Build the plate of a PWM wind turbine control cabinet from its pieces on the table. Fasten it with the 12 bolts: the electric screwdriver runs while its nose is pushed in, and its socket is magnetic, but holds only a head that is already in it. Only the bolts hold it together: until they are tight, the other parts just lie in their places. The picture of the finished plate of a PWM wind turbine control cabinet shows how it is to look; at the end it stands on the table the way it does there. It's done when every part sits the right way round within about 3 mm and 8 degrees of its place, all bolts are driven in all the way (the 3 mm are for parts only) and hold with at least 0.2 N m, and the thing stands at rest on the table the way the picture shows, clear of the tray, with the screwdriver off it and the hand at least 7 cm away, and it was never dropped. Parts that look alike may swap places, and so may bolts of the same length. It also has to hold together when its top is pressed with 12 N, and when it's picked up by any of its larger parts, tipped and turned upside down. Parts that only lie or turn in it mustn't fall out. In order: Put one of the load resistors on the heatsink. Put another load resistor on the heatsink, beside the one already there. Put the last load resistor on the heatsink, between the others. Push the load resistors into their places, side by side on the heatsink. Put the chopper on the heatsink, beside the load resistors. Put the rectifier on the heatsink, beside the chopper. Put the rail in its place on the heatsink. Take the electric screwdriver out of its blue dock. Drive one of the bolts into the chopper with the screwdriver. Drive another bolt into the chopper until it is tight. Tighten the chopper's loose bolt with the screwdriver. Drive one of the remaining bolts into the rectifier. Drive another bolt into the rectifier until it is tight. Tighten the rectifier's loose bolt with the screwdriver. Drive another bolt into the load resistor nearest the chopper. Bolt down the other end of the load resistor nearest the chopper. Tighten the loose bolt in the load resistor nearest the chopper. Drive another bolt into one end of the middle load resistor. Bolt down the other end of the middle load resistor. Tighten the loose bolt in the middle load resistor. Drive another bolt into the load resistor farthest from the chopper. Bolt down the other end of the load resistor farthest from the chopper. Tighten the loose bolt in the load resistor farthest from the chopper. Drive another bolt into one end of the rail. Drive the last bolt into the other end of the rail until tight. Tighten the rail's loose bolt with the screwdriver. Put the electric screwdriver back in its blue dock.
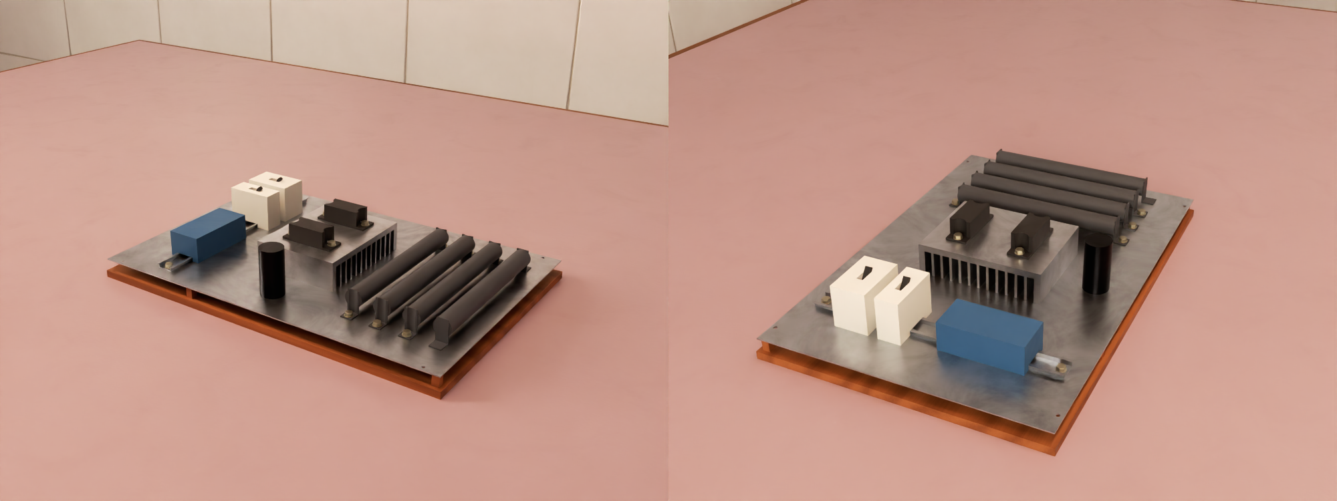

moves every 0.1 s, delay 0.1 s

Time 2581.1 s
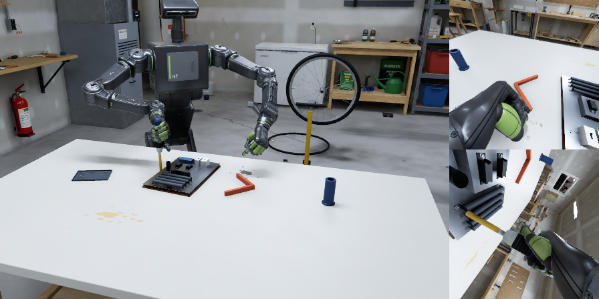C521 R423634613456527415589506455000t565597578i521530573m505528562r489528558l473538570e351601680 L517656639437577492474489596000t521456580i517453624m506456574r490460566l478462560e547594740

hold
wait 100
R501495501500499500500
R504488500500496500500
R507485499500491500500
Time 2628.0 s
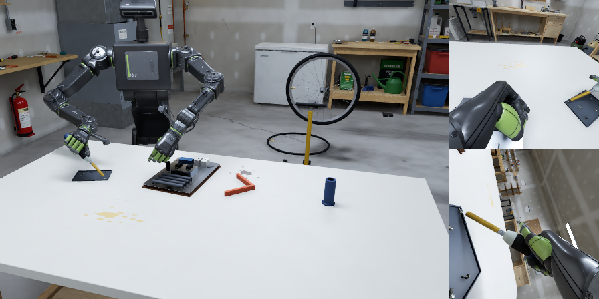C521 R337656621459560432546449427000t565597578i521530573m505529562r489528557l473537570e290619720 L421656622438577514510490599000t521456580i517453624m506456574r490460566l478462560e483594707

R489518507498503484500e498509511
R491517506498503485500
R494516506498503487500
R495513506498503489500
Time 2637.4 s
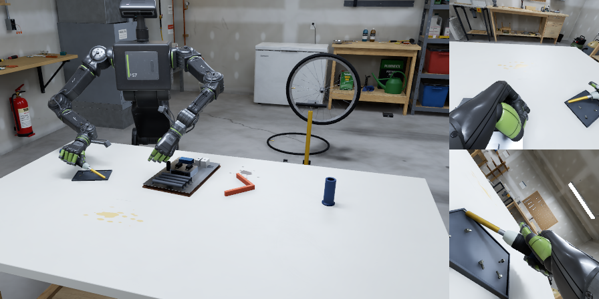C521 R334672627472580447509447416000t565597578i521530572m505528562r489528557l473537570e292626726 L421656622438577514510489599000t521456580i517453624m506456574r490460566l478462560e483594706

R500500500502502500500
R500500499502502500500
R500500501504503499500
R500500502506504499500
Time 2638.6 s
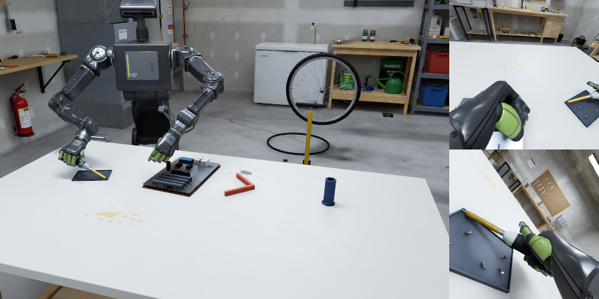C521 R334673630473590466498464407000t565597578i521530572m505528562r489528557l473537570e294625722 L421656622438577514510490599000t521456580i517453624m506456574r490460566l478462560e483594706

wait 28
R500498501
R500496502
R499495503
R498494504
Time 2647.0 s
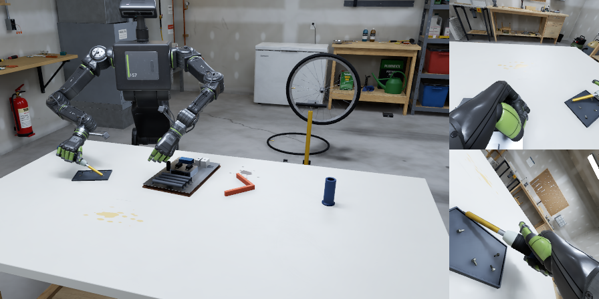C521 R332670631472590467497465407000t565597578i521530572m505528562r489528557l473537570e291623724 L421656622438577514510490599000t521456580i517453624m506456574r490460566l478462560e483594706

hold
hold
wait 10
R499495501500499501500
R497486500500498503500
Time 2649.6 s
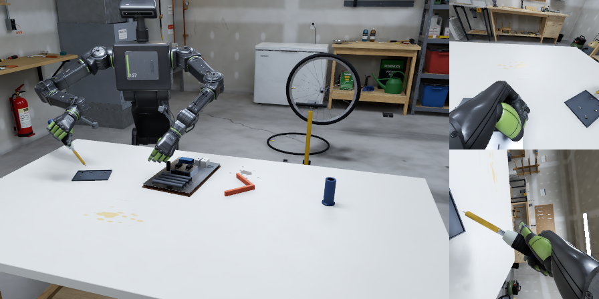C521 R319640627439564454540475412000t565597578i521530572m505528562r489528557l473537570e281607719 L421656622438577514510490599000t521456580i517453624m506456574r490460566l478462560e483594706

R498481500500492514500
R499481500500493515500
R500482501500493515500
R500483501500493514500
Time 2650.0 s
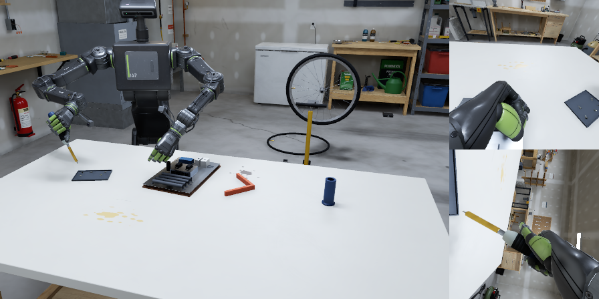C521 R318632626431549447554486417000t565597578i521530572m505528562r489528557l473537570e279602719 L421656622438577514510490599000t521456580i517453624m506456574r490460566l478462560e483594706

R500485502500493514500
R501487502500493513500
R501490503501494511500
R500491502501495509500
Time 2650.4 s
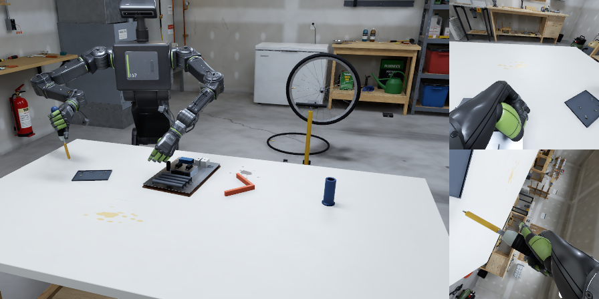C521 R317625626428534439564498424000t565597578i521530572m505528562r489528557l473537570e277599720 L421656622438577514510490599000t521456580i517453624m506456574r490460566l478462560e483594706

R500493502500497507500
hold
R501497501500499501500
R501498501
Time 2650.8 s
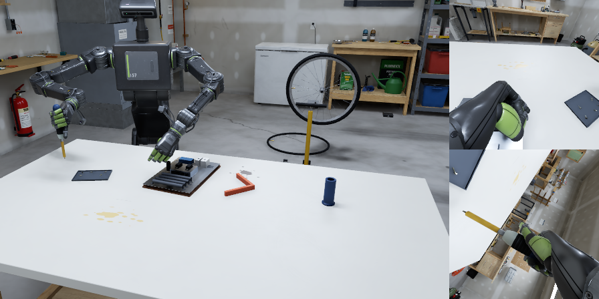C521 R317623626428526435568505427000t565597578i521530572m505528562r489528557l473537570e276598720 L421656622438577514510490599000t521456580i517453624m506456574r490460566l478462560e483594706

hold
hold
hold
hold
hold
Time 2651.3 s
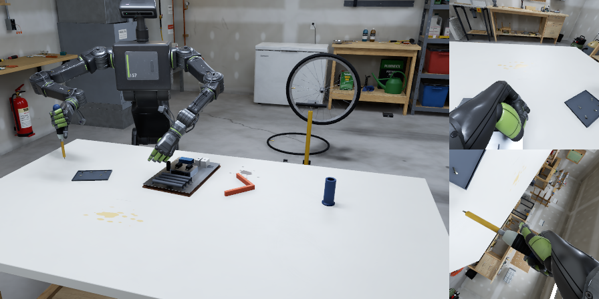C521 R317623626429526435568506427000t565597578i521530572m505528562r489528557l473537570e276598720 L421656622438577514510490599000t521456580i517453624m506456574r490460566l478462560e483594706

B501503503
B504512514
B508526531
B511539547
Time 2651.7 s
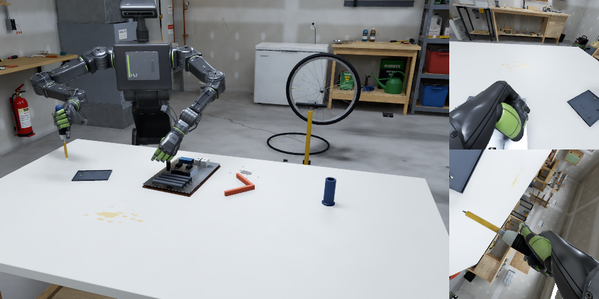C521 R323623623431526433570505429000t565597578i521530572m505528562r489528557l473537570e279598718 L427655622438578512507490599000t521456580i517453624m506456574r490460566l478462560e486594707

B513550559
B514556565
B515556566
B514552561
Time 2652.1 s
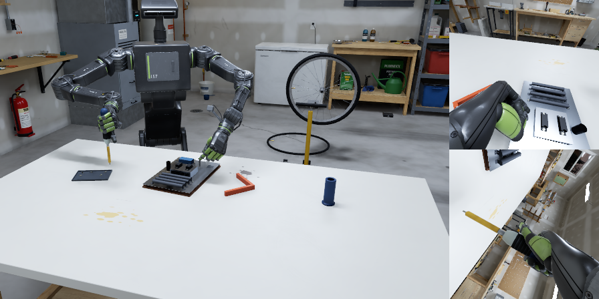C521 R378623609444526421582506443000t565597578i521530572m505529562r489528557l473537570e313598696 L480656627436577501489489599000t521456580i517453624m506456574r490460566l478462560e518594721

B512545553
B509534540
B505519524
hold
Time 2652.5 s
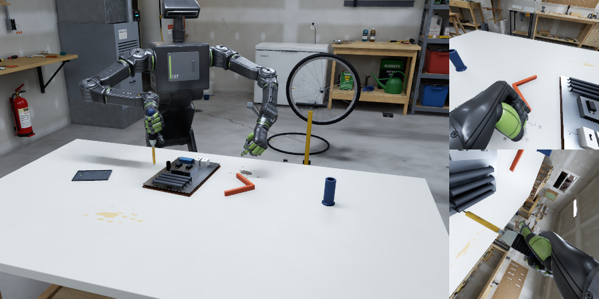C521 R421622607455526414589506455000t565597578i521530572m505529562r489528557l473537570e346598681 L519656639436577492475490596000t521456580i517453624m506456574r490460566l478462560e546594739

hold
hold
hold
hold
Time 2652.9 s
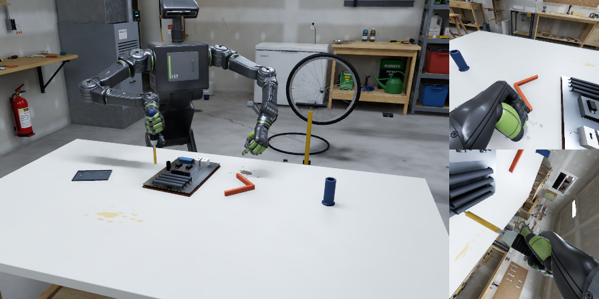C521 R419623606456526414589505456000t565597578i521530572m505529562r489528557l473537570e349598681 L517655639437577492475490596000t521456580i517453624m506456574r490460566l478462560e548594740

hold
hold
hold
hold
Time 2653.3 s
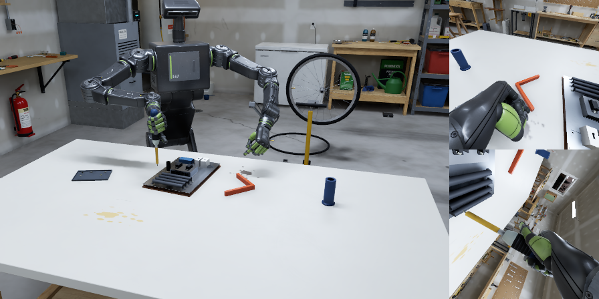C521 R421623606456526414590506456000t565597578i521530572m505529562r489528557l473537570e349598680 L519656639437577492474489596000t521456580i517453624m506456574r490460566l478462560e548594740

hold
hold
hold
hold
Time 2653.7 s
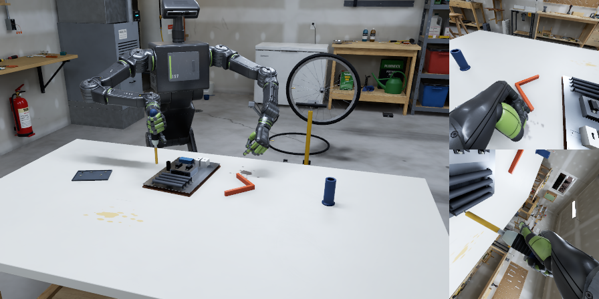C521 R421623606456526414590506456000t565597578i521530572m505529562r489528557l473537570e349598680 L519656639437577492474490596000t521456580i517453624m506456574r490460566l478462560e548594740

hold
hold
hold
hold
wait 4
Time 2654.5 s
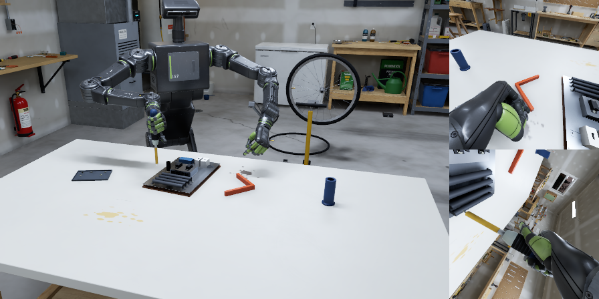C521 R421623606456526414590506456000t565597578i521530572m505529562r489528557l473537570e349598680 L519656639437577492474490596000t521456580i517453624m506456574r490460566l478462560e548594740

hold
hold
hold
hold
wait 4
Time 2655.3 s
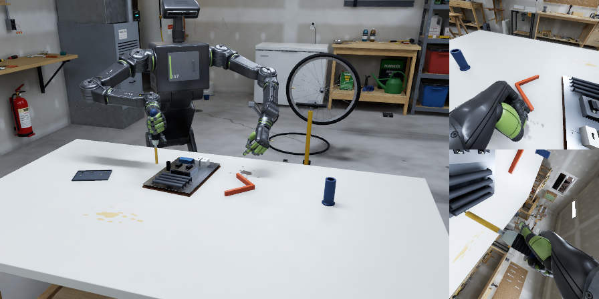C521 R421623606456526414590506456000t565597578i521530572m505529562r489528557l473537570e349598680 L519656639437577492474490596000t521456580i517453624m506456574r490460566l478462560e548594740

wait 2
R500499503
R499505504
R499515504501501500500
R499520503
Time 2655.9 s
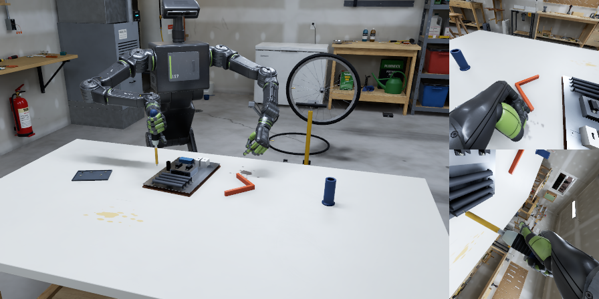C521 R421624607456526414590506456000t565597578i521530572m505529562r489528557l473537570e349598681 L519656639437577492474490596000t521456580i517453624m506456574r490460566l478462560e548594740

R501518503500501499500
R501514502
R501510502
R500505502
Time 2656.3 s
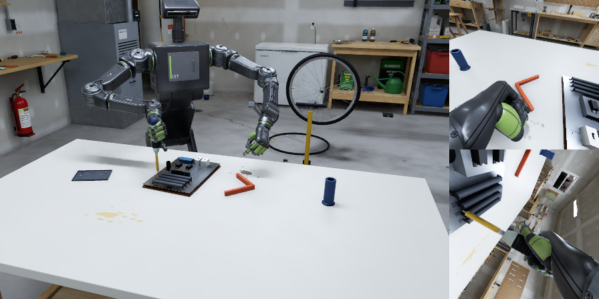C521 R420632607455526415589505454000t565597578i521530572m505529562r489528557l473537570e350602681 L519656639437577492474489596000t521456580i517453624m506456574r490460566l478462560e548594740

R500501502
R500499501
hold
hold
hold
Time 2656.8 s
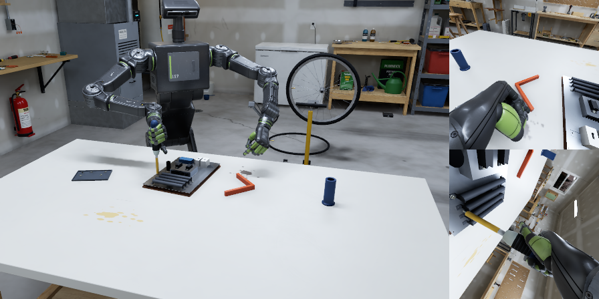C521 R420634607455526415589505455000t565597578i521530572m505529562r489528557l473537570e351603682 L519656639437577492474490596000t521456580i517453624m506456574r490460566l478462560e548594740

hold
hold
hold
hold
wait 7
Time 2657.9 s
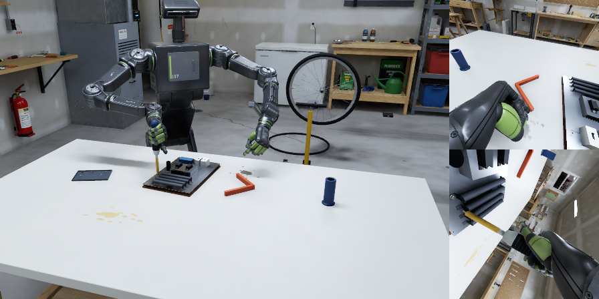C521 R420634607455526415589505455000t565597578i521530572m505529562r489528557l473537570e351603682 L519656639437577492474490596000t521456580i517453624m506456574r490460566l478462560e548594740

hold
hold
hold
hold
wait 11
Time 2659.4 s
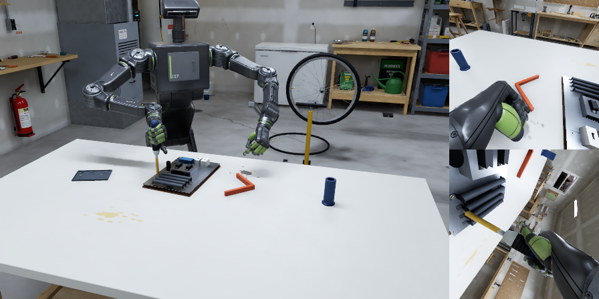C521 R420634607455526415589505455000t565597578i521530572m505529562r489528557l473537570e351603682 L519656639437577492474490596000t521456580i517453624m506456574r490460566l478462560e548594740

hold
hold
hold
hold
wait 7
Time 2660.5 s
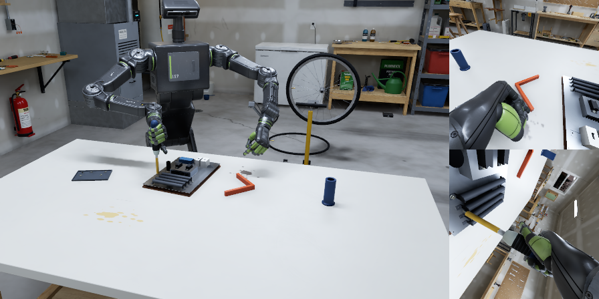C521 R420634607455526415589505455000t565597578i521530572m505529562r489528557l473537570e351603682 L519656639437577492474490596000t521456580i517453624m506456574r490460566l478462560e548594740

hold
hold
hold
hold
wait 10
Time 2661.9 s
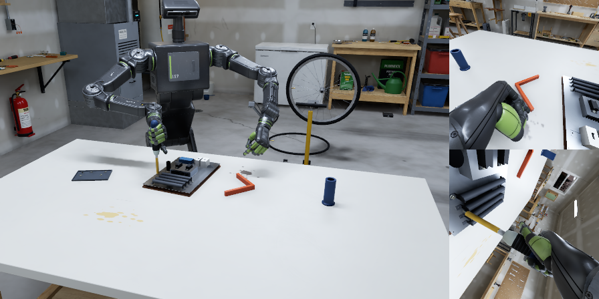C521 R420634607455526415589505455000t565597578i521530572m505529562r489528557l473537570e351603682 L519656639437577492474490596000t521456580i517453624m506456574r490460566l478462560e548594740

hold
hold
hold
hold
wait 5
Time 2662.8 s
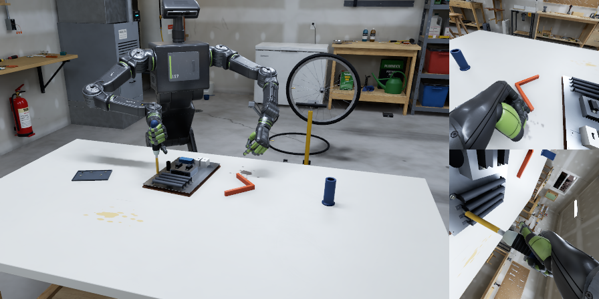C521 R420634607455526415589505455000t565597578i521530572m505529562r489528557l473537570e351603682 L519656639437577492474490596000t521456580i517453624m506456574r490460566l478462560e548594740

hold
hold
hold
hold
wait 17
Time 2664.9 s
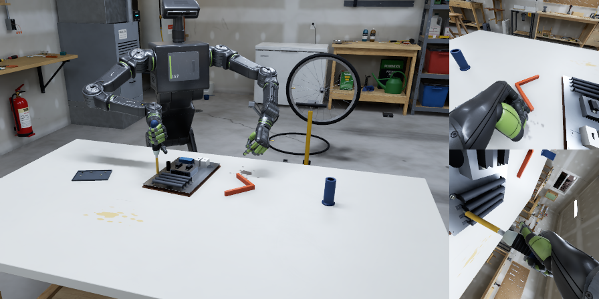C521 R420634607455526415589505455000t565597578i521530572m505529562r489528557l473537570e351603682 L519656639437577492474490596000t521456580i517453624m506456574r490460566l478462560e548594740

hold
hold
hold
hold
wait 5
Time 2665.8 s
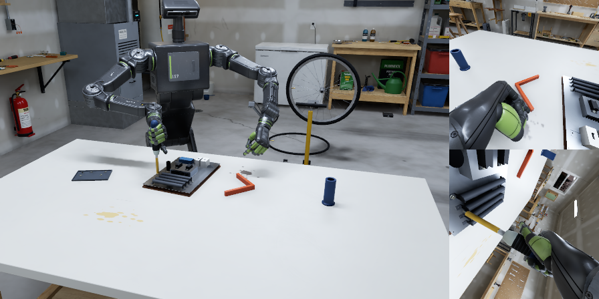C521 R420634607455526415589505455000t565597578i521530572m505529562r489528557l473537570e351603682 L519656639437577492474490596000t521456580i517453624m506456574r490460566l478462560e548594740

hold
hold
hold
hold
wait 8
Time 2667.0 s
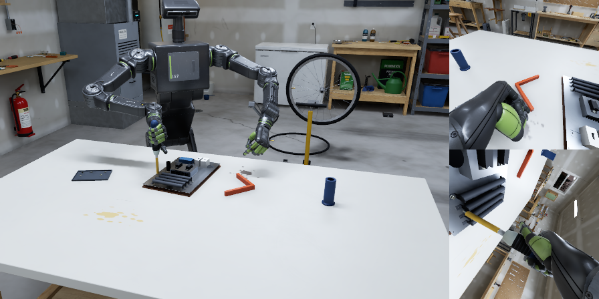C521 R420634607455526415589505455000t565597578i521530572m505529562r489528557l473537570e351603682 L519656639437577492474490596000t521456580i517453624m506456574r490460566l478462560e548594740

hold
hold
hold
hold
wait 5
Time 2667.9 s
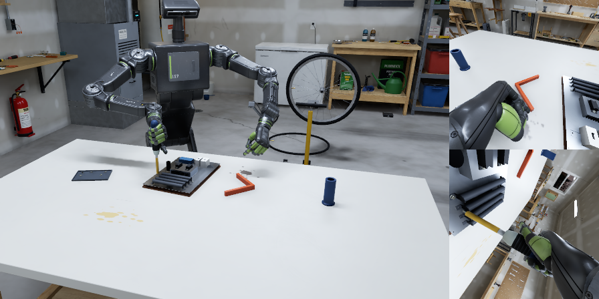C521 R420634607455526415589505455000t565597578i521530572m505529562r489528557l473537570e351603682 L519656639437577492474490596000t521456580i517453624m506456574r490460566l478462560e548594740

hold
hold
hold
hold
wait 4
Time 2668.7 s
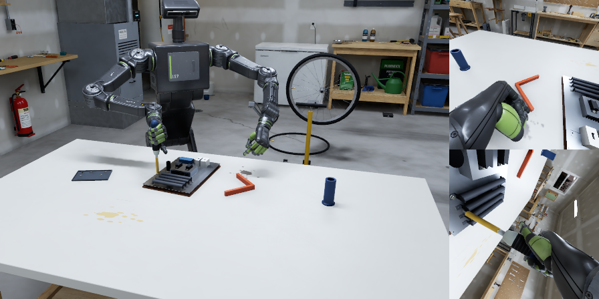C521 R420634607455526415589505455000t565597578i521530572m505529562r489528557l473537570e351603682 L519656639437577492474490596000t521456580i517453624m506456574r490460566l478462560e548594740

hold
hold
hold
hold
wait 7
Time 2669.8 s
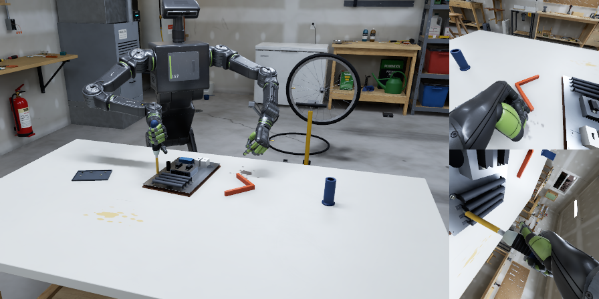C521 R420634607455526415589505455000t565597578i521530572m505529562r489528557l473537570e351603682 L519656639437577492474490596000t521456580i517453624m506456574r490460566l478462560e548594740

hold
hold
hold
hold
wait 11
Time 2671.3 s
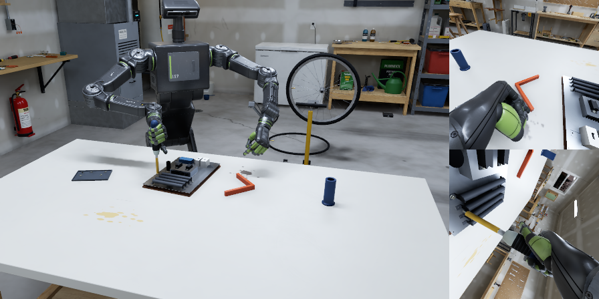C521 R420634607455526415589505455000t565597578i521530572m505529562r489528557l473537570e351603682 L519656639437577492474490596000t521456580i517453624m506456574r490460566l478462560e548594740

hold
hold
hold
hold
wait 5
